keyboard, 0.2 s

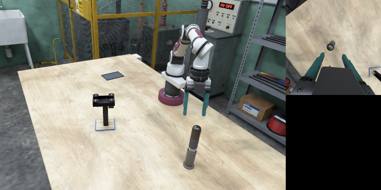R 223 462 682, 4 99 -11, -100 5 6, 60. Camera 728, 3 50 86, 100 -6 0

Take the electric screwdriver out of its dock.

> d12 f4 s9 k2 q4 j2
